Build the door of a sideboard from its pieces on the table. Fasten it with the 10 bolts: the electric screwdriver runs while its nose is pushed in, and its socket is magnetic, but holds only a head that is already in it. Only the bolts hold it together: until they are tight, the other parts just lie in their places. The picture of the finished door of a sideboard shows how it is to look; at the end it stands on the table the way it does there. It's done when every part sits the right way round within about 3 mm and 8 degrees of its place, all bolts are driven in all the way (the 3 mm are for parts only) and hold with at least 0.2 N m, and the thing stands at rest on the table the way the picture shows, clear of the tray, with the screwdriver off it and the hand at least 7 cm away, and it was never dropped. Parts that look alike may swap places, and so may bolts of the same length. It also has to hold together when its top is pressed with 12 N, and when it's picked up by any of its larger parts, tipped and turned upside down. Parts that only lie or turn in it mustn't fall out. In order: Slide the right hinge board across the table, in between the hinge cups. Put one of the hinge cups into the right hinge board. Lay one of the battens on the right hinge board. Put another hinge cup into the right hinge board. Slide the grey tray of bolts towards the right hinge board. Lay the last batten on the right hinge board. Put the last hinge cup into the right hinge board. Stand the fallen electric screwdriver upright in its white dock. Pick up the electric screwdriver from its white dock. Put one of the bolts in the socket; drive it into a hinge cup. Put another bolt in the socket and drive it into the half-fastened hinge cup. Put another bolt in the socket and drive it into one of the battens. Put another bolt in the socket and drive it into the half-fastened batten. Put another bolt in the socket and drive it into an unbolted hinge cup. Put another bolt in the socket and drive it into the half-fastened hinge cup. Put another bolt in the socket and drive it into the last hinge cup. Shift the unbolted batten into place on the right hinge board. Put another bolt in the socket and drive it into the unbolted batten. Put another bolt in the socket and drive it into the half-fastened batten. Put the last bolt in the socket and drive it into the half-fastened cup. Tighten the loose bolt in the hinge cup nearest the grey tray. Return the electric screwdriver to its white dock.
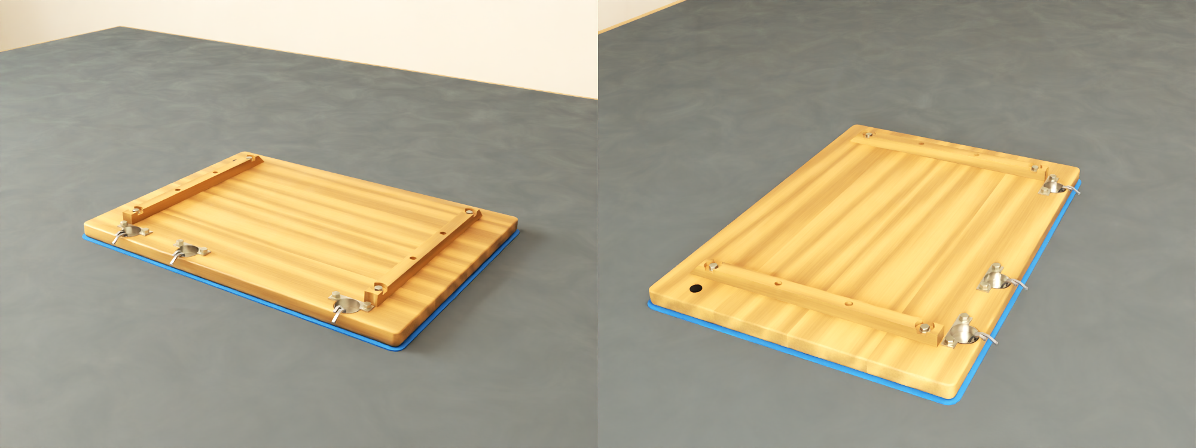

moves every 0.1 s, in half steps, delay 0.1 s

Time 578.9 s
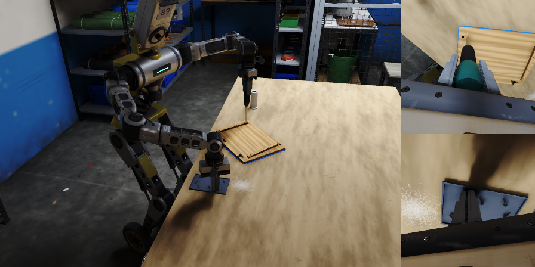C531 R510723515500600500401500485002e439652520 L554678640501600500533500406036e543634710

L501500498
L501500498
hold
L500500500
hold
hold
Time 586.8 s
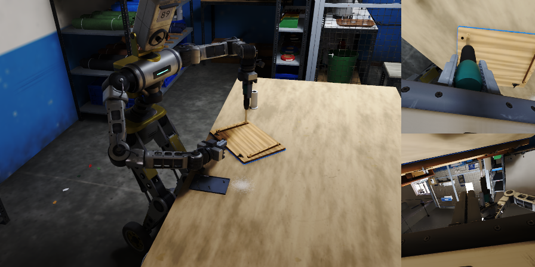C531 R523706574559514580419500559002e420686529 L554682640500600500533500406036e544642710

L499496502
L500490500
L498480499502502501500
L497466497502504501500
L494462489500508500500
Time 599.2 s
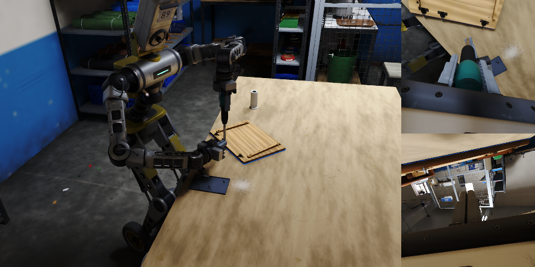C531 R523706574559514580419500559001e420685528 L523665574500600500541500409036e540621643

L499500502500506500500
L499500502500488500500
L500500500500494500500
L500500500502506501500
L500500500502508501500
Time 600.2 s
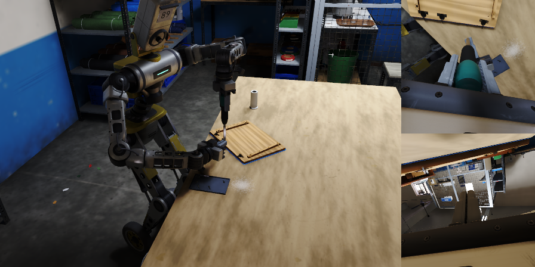C531 R523706574559514580419500559001e420685528 L523665574501600500536500407036e541622643

hold
hold
hold
R500498500501500498500
hold
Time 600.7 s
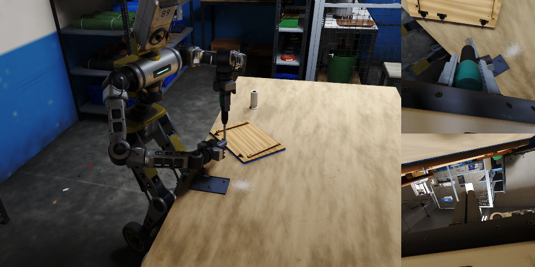C531 R523706574559514580419500559001e420685529 L523665574501600500536500407036e541637638

hold
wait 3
R500498500500500500514
R500500500500500500509
hold
hold
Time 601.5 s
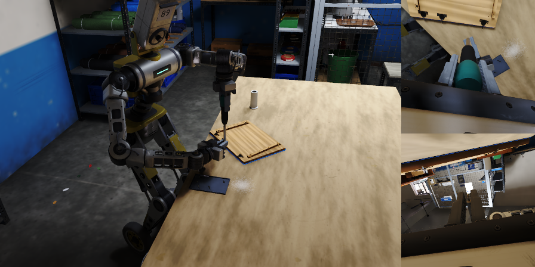C531 R523706574558514580419500559010e420685529 L523665574501600500536500407036e541637638

hold
hold
Le502492504
R499500502 L499494502
L499488502e502480504
L502484501
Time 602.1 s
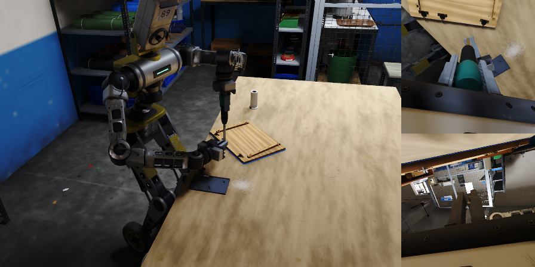C531 R523706574559514580419500559010e420685529 L523665574500600500536500407036e541636639

R500500500500500503500 L505480504e503474508
R501500496501502508500 L508482512e507472517
R499498492502504515500 L510482522e510470528
R499498489504504525500 L509490535e517472541
R499498483507508535500 L506498551e522470557
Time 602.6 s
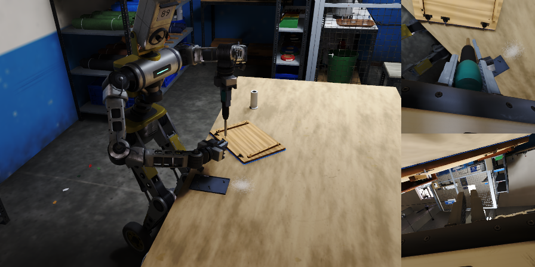C531 R523706573559518579421492560010e420683527 L524660578501600500536500407036e542630642

R500498479507512543500 L499510565500502500500e523468571
R500500476508514552504 L489516576e522478575
R498498472508516555500 L481518582502502501500
R497498470509518553500 L477524587
R498500472509522553500 L478528582
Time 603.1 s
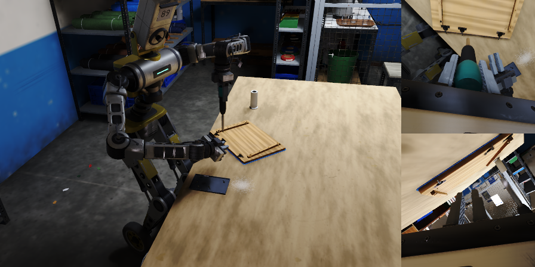C531 R523706567555539574441456568014e422671520 L522665597500600500535500406036e548624661

R498502472506524553500 L479530572e511514560
R495502472505526552500 L482532554502502501500
R497502470506530551504 L488534538
R497502470505532549500 L494530522
R497504470503532548500 L498524509500500500500
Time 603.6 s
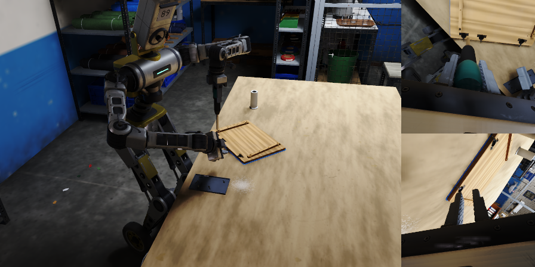C531 R522706559548561563487434574018e426657516 L517674613500600501534501406036e551629675

R497504470502534547500 L499514502
R495504472500536545500 L500508500
R495502472500540543500
R495504469500542543505
R497506470498542541500
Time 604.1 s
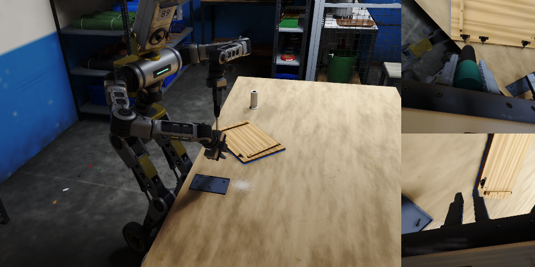C531 R521707551537579549540439568018e431645516 L517677613500600500534500406036e551631676

R497506470495542539500
R497504470494544537500e530458511
R495504469492546536500
R497506470491548532500
R495508469489548530507
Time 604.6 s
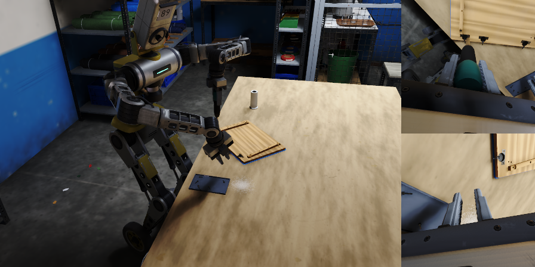C531 R520709542524592531582464545023e439635518 L517677613500600500534500406036e551631676

R495506469489550528500
R495506469488550526500
R495508469486550525500
R495510469485550524500
R497514473486544519500
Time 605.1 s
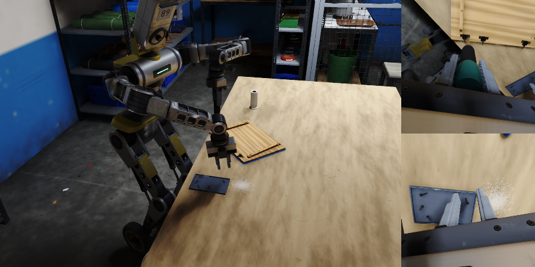C531 R519711533508599509600493498030e449628524 L517677613500600500534500406036e551631676

R497518479488536514500
R496520486489526509500
R498520490492518506500e512516505
R500518494496510505500
R498516499
